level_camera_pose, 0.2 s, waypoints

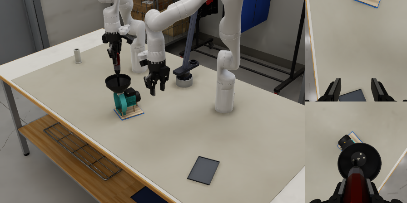R -207 776 1594, 1 100 -1, -27 -1 -96, 30. L -10 815 1360, 0 100 -1, 71 0 70, 51. Camera 1095, -2 54 84, 100 4 0
R448694648501600499473499404030 L497704590500600499571500570051

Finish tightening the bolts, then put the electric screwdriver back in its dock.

R448693645501600499473499404019
